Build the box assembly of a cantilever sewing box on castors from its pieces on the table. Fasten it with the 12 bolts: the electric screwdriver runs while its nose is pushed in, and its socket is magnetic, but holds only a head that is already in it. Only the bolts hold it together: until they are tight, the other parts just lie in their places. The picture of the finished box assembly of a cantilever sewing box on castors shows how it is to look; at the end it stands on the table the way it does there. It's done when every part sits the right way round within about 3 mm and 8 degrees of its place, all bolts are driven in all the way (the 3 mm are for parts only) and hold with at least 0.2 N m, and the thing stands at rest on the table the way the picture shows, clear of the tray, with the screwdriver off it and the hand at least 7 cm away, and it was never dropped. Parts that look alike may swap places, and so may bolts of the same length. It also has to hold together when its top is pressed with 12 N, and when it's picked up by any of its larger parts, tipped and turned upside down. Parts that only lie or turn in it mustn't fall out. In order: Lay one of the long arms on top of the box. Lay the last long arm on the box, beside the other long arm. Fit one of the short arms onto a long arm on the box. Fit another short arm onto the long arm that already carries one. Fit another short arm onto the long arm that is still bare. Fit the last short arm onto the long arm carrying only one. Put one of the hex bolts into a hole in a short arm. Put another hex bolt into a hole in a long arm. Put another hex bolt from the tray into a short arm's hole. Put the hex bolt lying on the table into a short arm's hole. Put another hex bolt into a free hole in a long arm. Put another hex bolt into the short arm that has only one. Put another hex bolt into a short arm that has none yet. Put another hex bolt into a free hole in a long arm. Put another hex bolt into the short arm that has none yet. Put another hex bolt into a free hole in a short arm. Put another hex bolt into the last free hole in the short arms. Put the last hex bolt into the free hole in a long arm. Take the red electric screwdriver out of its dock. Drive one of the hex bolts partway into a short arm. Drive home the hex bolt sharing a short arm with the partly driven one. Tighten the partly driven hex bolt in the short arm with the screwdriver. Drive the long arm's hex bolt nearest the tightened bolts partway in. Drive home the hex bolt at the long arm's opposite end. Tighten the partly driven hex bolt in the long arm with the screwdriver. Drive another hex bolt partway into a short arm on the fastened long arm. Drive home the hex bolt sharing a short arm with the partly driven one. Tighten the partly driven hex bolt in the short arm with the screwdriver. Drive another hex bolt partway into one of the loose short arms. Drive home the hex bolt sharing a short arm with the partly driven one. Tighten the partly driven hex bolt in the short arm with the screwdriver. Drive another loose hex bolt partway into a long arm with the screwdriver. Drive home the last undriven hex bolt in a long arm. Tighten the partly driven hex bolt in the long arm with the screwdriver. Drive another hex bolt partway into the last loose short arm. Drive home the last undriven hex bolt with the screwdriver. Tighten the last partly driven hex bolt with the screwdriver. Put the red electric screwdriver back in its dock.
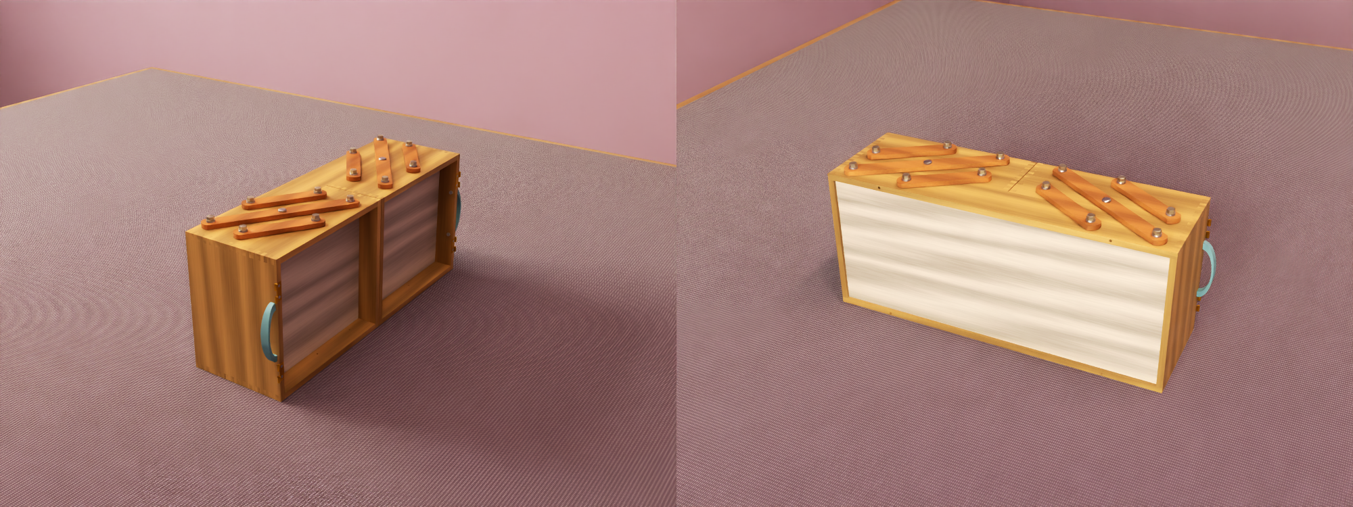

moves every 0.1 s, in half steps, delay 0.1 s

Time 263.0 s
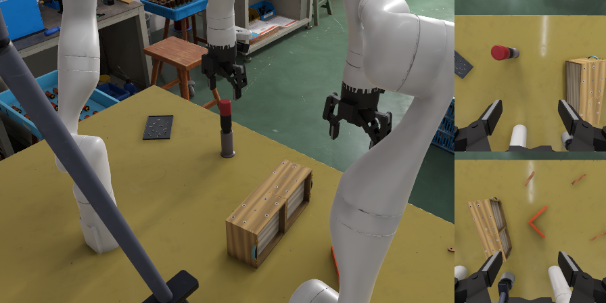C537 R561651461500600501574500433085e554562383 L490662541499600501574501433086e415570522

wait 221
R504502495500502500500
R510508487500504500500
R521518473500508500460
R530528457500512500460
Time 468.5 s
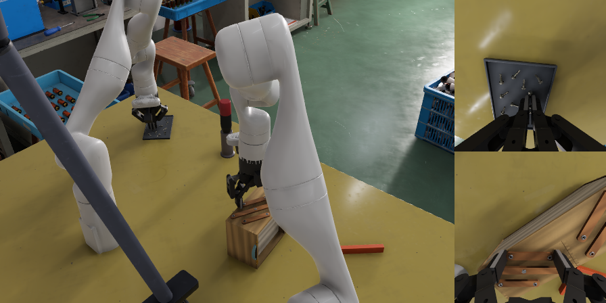C537 R508702473499600502593500536073e507572411 L424729605500599517401502489003e442591543

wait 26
R500504500
R500500500500500500514
R500500500500500500507 L500496500
L500488500
R500498500 L505470496500498500500
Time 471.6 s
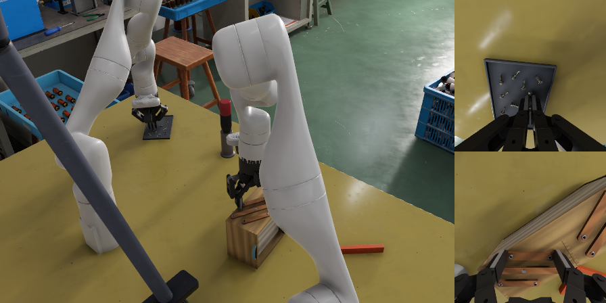C537 R508702473499600502593501536080e506573411 L424729605500599517401502489003e442591543

R500494500 L509454492
R502486501 L519442479499498502500
R502478501501498498500 L527436468497496500500
R500474503501492498500 L541430456497494500500
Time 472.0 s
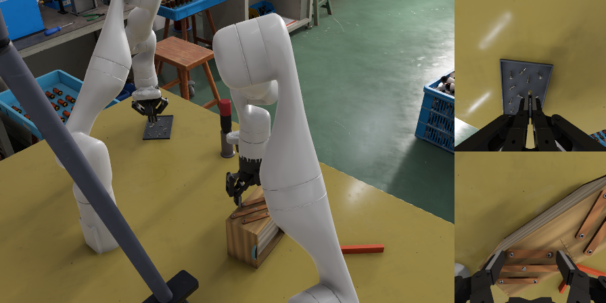C537 R508700473499600502593500536080e506572410 L426719601500599517401502488003e444586537

R500474503502486501500 L543426447496492502500
R501478506502478501500 L549424439494494501500
R501482508503472500500 L549422439494494501500
R500488507503466500500 L547422438493492500500
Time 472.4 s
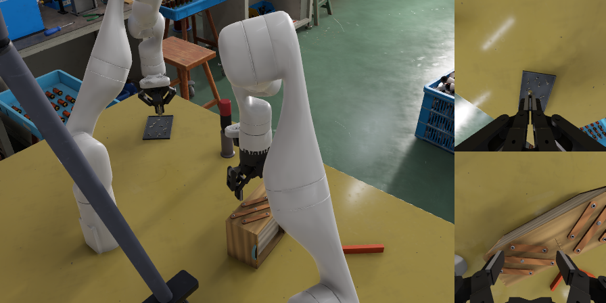C537 R508695474498600503588500548080e508570408 L436704590500599514401502483003e448577521

R502490507504462501460 L547422438491492498500
R501492508504462501460 L549430439490492497500
R501492508503462500460 L555442438487492497500e500482447
R500492510503462500462 L559460432484492495500
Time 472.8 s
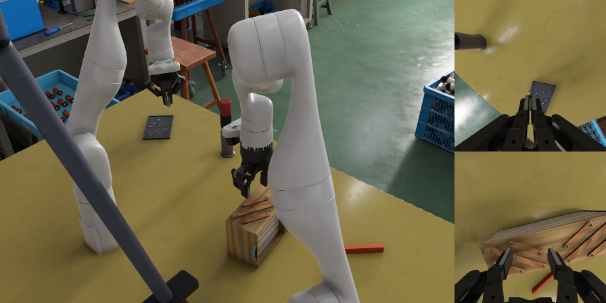C537 R508693475497600505572498569046e512569407 L446688578501600509403503477003e447570504

R501492508506464499500 L564476426480492493500
R500492507506464499500 L569490419476494492500
R502492507504464498500 L574496413473494489500
R501490508504464498500 L574498410471492488500
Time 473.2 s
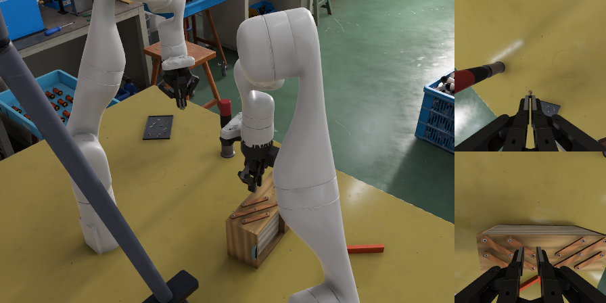C537 R509691477496600508551495586020e515568406 L459683562506600495404504471003e446568497

R501490508506462499500 L575498409467492487500e515508504
R501490508506462499500 L572498412464492485500
R502492507504462498500 L568500414462492484500
R501492508504462498500 L565498419465492483500
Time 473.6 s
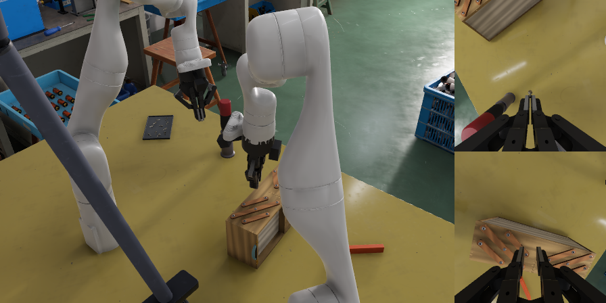C537 R509689479495599510525492596020e518567405 L474683544516595474407506465003e448568497

R501492508504462498500 L563498420465494483500
R501492508507464498500 L560498425464494485500e525520527
R501492508507466498500 L559500426464494485500
R501492508505466496500 L557500428462494484500
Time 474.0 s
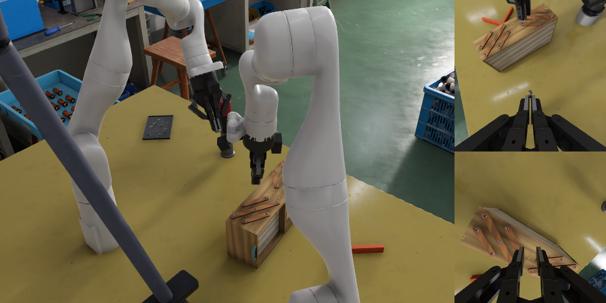C537 R510687480494599512498488599020e521567405 L487682527527584452409506459003e452571501

R500492510505464496500 L554498433462496484500
R500490510505462496500 L551500436462496484500
R503490510505462496500 L551500436462496484500
R503490510507464498500 L548506444464496485500
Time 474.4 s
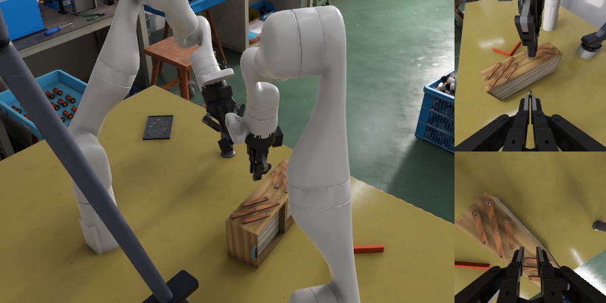C537 R510686482493599514471485595020e523567405 L498682513536565434411504455003e457576508

R501492508507464498500 L544512448467496485500e540548546
R500492507506462495500 L536522457468496486500
R501490508506462495500 L528528463470496487500
R501490508506464495500 L521528476476496489500
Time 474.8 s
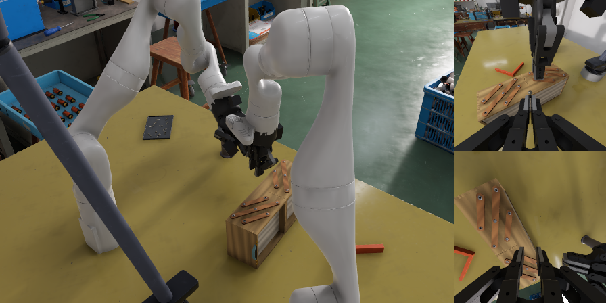C537 R510684484492598516446482582020e526566404 L506685503543545422412502453003e465585517

R501490508506466495500 L514522485483498492500
R501492508506466495500 L508512493491500496500
R502492507506464495500
R502492507506464495500
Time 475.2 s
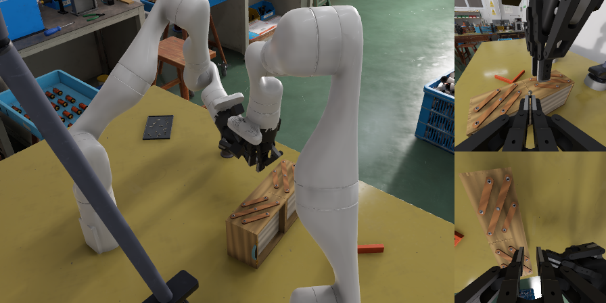C537 R511682486491598518426481565020e528566404 L509689500545534418412501452003e470595525

R498490509508462496500
R502490511506462495500
R501492508506464495500
R501494508508464493500
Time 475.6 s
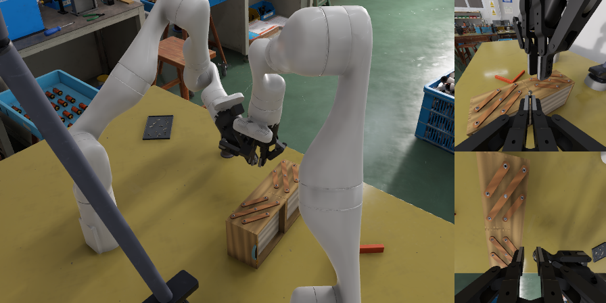C537 R511680488489597520411482541020e531566403 L509689500546534418412501452003e470595525

R502494507508464493500
R501490508508464493500
R501492508508466493500
R500492507508466493500
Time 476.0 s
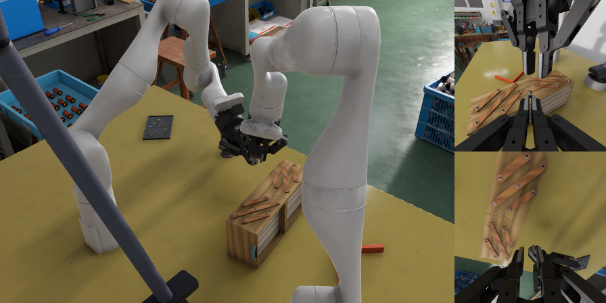C537 R511678490489597523402485516020e534566403 L509689500546534418412501452003e470595525

R500492507508464493500
R501490508508464493500
R501492508508464493500
R501492508509464492500
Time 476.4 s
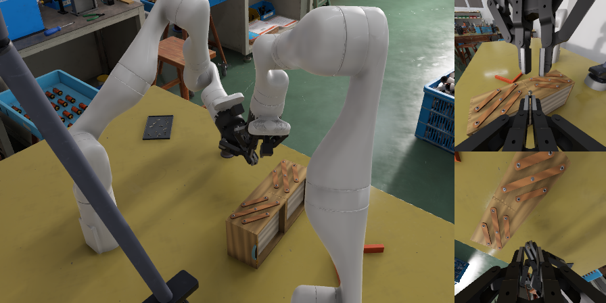C537 R511676491487596525401490489020e536565402 L509689500546534418412501452003e470595525

R500492510509464492500
R502494511509466492500
R500498510508470493500
R500508507505476494500
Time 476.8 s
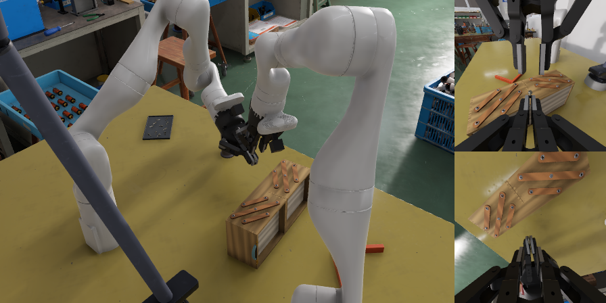C537 R512675494487595528407498464020e539566402 L509689500546534418412501452003e470595525

R497514508502482497500
R498518509501490498500
R498514509503496500500
R498510503
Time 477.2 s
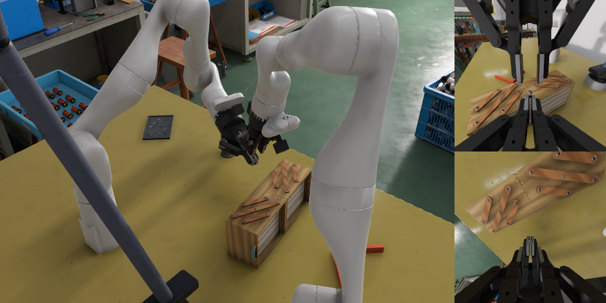C537 R511678496486595528411501454020e540567405 L509689500546534418412501452003e470595525

hold
hold
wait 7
R499502502
R499506502500500500492
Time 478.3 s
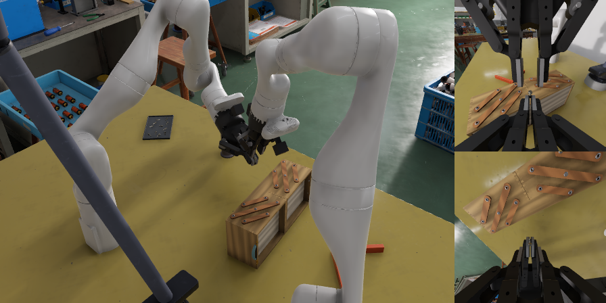C537 R511679496486595529411501454020e540567405 L509689500546534418412501452003e470595525

R499512502
R500514503
R499514504
R499512504
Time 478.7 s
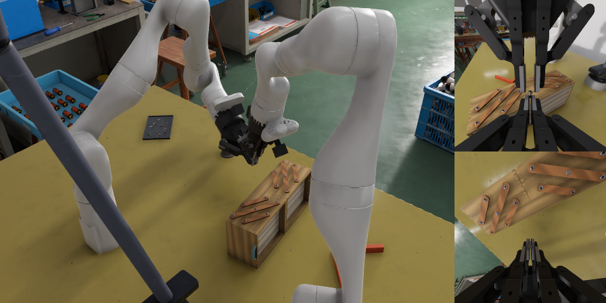C537 R511681496486595529411501454012e540568406 L509689500546534418412501452003e470595525

R498510503
R499508502
R499504502
hold
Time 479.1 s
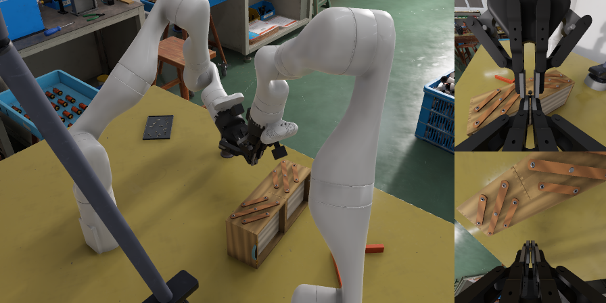C537 R511683497486595529411501454012e540568408 L509689500546534418412501452003e470595525

hold
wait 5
R500500500500500500497
hold
R500500500500500500494
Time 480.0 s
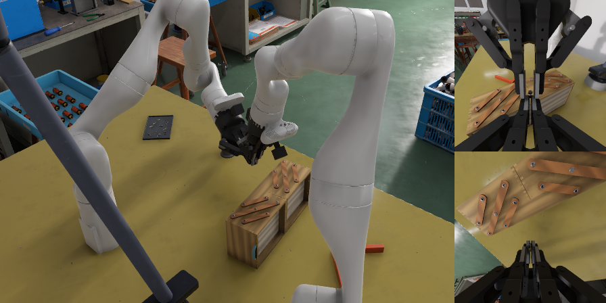C537 R511683497486595529411501454009e540568408 L509689500546534418412501452003e470595525

hold
hold
hold
R500500500500500500497
hold
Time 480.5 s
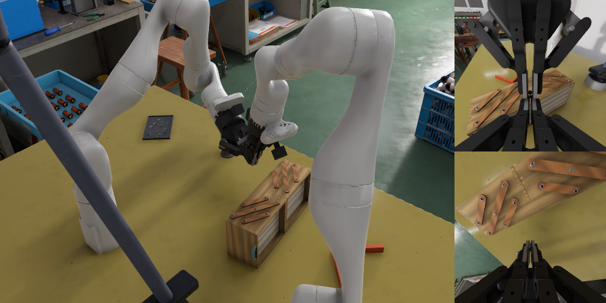C537 R510683497486595529411501453006e540568408 L509689500546534418412501452003e470595525

hold
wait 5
L500500500500500500524
hold
hold
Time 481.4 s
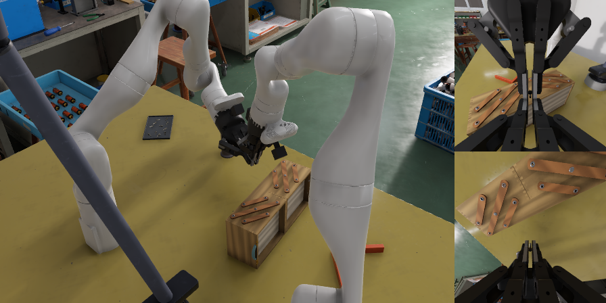C537 R510683497486595529411501453006e540568408 L509689500546534418412501452019e470595525

hold
hold
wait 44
R502500497 L497502508
R503500490 L492502514
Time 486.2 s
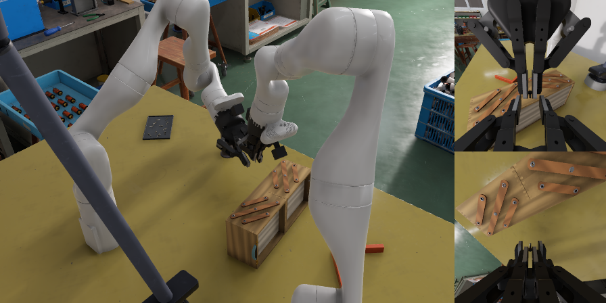C537 R510683497486595529411501453006e540568408 L509689500546534418412501452030e470595525

R502498474 L486500525502498504500
R497498458 L483492529507498508500
R491502440501500498500 L483478532516498512500
R484506425 L483466529522496517500
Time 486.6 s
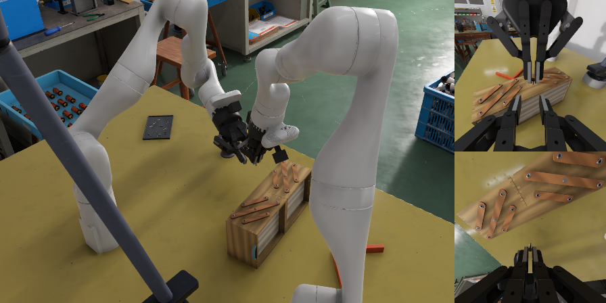C537 R511683492486595529411501453006e540567404 L506689505546537419413500451030e468594526

R478508407502500497500 L482456524526496522500
R478508397 L480454523526494525500
R475510398 L481460525529494525500
R476512409500500497500 L477470530531494526500
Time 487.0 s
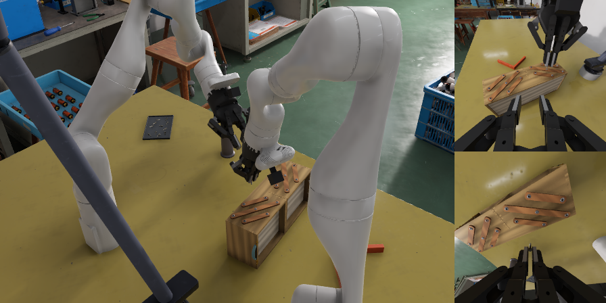C537 R506684474487594530411503454006e537561390 L503680510542556428415496447030e460580513

R479514429 L473482532529492525500e473462434
R486512449501500498500 L471492538529490522500
R493512472 L466500545527488521500
R495512486 L464502548529488522500
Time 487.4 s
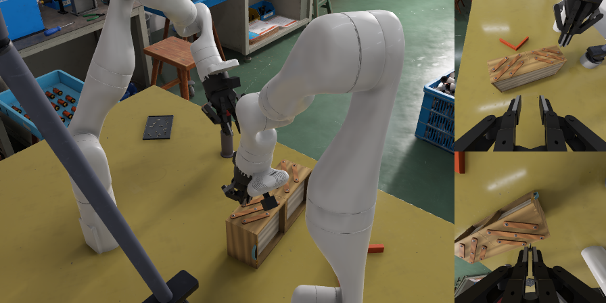C537 R503687458489594531411504454006e534559379 L497676517534576444420493441030e454571499

R501508496 L461504551529486522500
R500504497 L461502551530486520500
L456500552530484520500
L456500552529484522500
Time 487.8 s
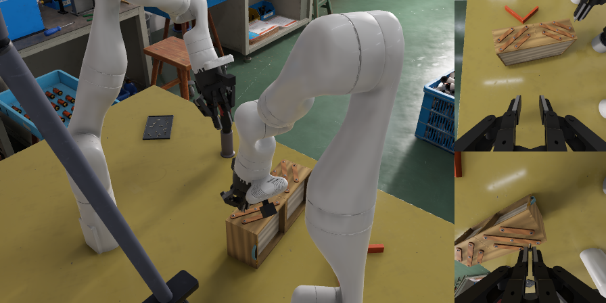C537 R502688456488594531411504454006e533559379 L489677528527589464427495432030e448567491

L453500555529482522500
L454500558528482519500
L451502558529480517500
L449502560527478518500e493496472
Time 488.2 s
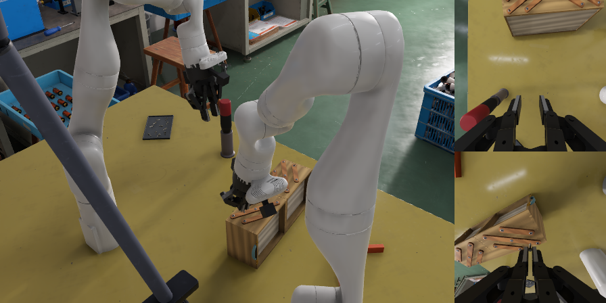C537 R502689456488594531411504454006e533559379 L479676539517598486437500422030e443564485

L447502563527476518500
L445500569525474517500
L440502572525474514500
L436502577523472513500
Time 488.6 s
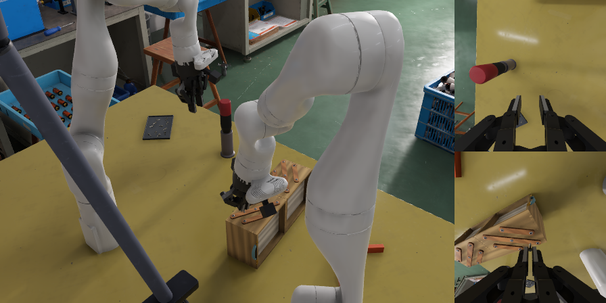C537 R502689456488594531411504454006e533559379 L468676553506600506451508413030e442563481

L433500577520470513500
L432502576517470511500
L432510576513468510500
L436520574511468508500
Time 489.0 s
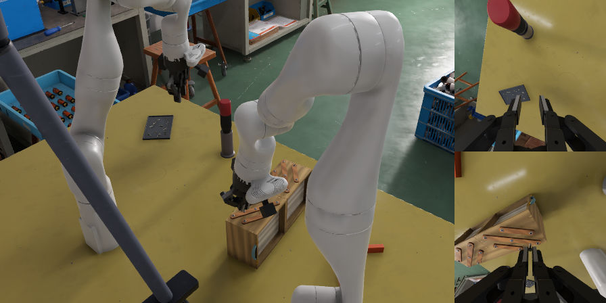C537 R502689456488594531411504454006e533559379 L455676569495598521469518407030e447565483

L441536571507470508500e565542563
L445548566501470506500
L451560558496472505500
L453566555495472504500
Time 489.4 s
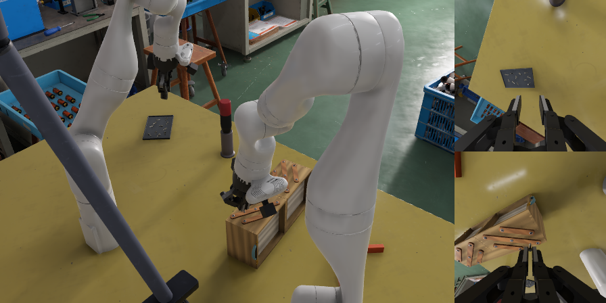C537 R502689456488594531411504454006e533559379 L442683584485596522490521403030e460574496

L453572552492472504500
L452574554490474503500
L454578558488474503500
L452580559485474503500
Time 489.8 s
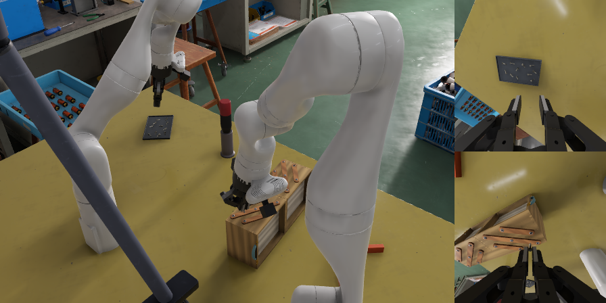C537 R502689456488594531411504454006e533559379 L432698595478597513509515402030e467587517

L456578554485476503500
L459574547488480503500
L472566534490486503500
L480554520493490502500
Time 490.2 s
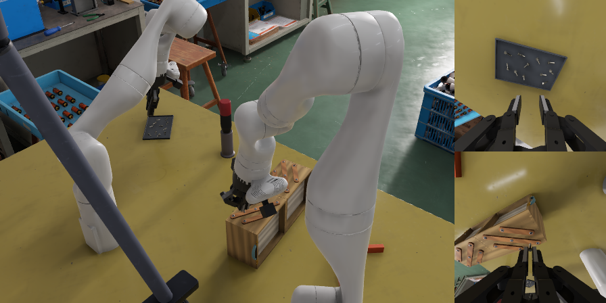C537 R502689456488594531411504454006e533559379 L422714607474597498526505404030e467606541

L490536510
L496522505
L500508503
hold
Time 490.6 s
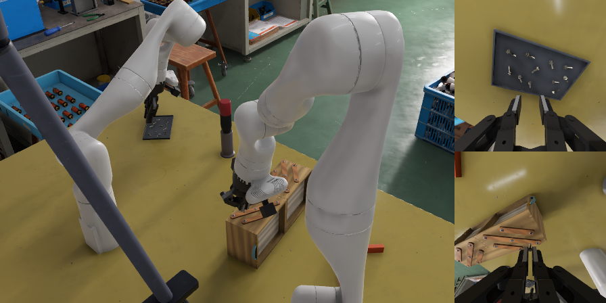C537 R502689456488594531411504454006e533559379 L419723610473596494530502405030e465614548

hold
hold
hold
hold
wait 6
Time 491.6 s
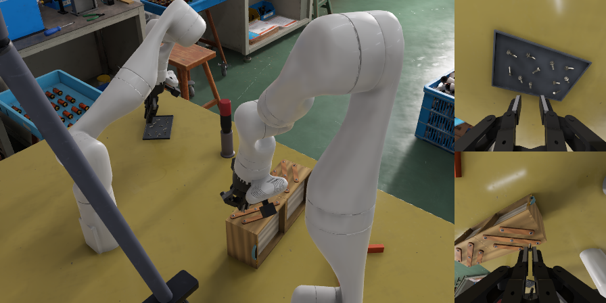C537 R502689456488594531411504454006e533559379 L419723610473596494530502405030e465614548

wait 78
L500500500500500500481
hold
hold
hold
hold
hold
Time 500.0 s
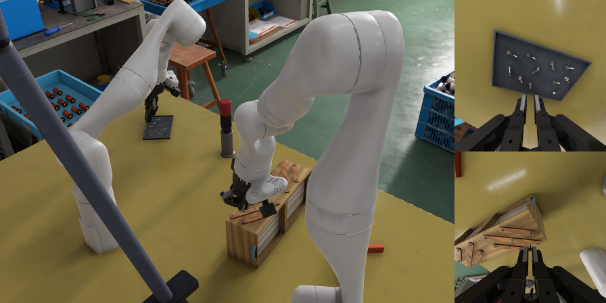C537 R502689456488594531411504454006e533559379 L419723610473596494530502405011e465614548

L500502500
L500504500
L500510500
L498516499
L500520497
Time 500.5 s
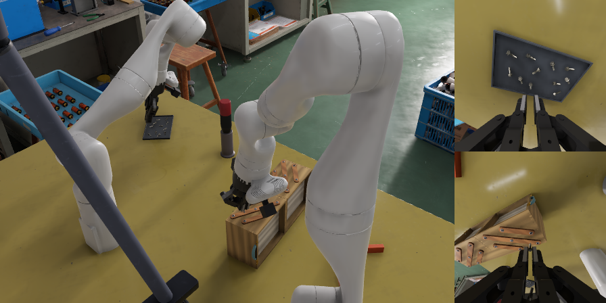C537 R502689456488594531411504454006e533559379 L420724610473596494530503405011e465615548

L501520498
L503516500
L500512500
L500508500
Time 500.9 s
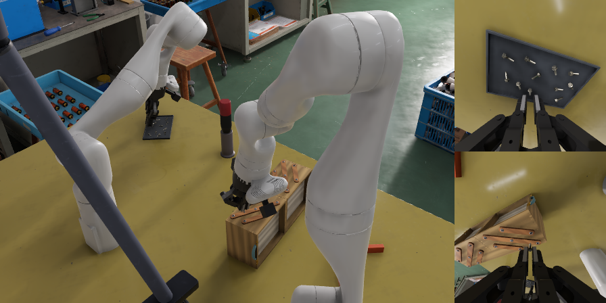C537 R502689456488594531411504454006e533559379 L419728609473596494530502405011e466617549

L500506500
L500504500
hold
L500502500500502500496
hold
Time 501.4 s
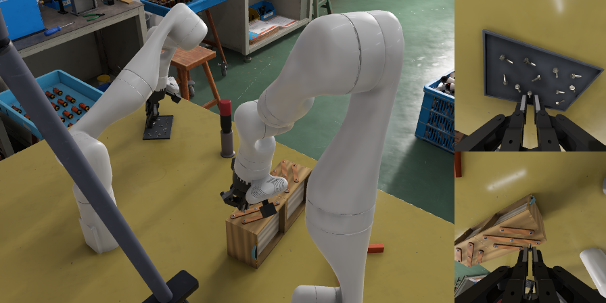C537 R502689456488594531411504454006e533559379 L419729609473596494530502405011e466617549

L500502500500500500500
hold
hold
hold
